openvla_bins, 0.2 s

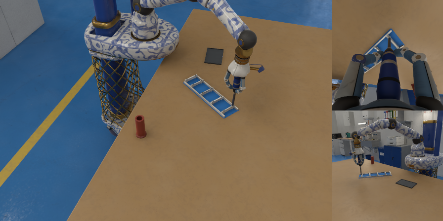R 305 -106 1402, -3 67 74, -61 57 -55, 19, tips 0 -17 146, 22 12 146, -10 5 146. Base. Camera 1056, -1 -71 -71

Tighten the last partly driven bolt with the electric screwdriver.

128 130 130 128 128 128 37 128 128 128 128 128 128 128 128 128 128 128 128
